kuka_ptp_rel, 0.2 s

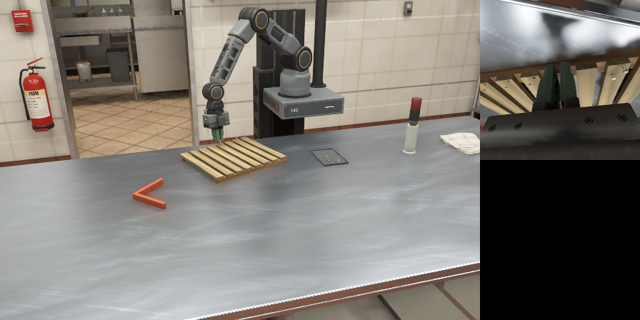R joints 64 47 98 14 35 -97, 293 -420 45, 14 4 -99, -35 94 -1, 6. Torso joints 496. Base. Camera 1879 -716 638, -89 22 -40, 25 97 -2

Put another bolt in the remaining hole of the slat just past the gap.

PTP_REL {A1 0.07, A2 0.07, A3 -0.08, A4 0.76, A5 0.22, A6 -0.67}
GRIP(0.1)
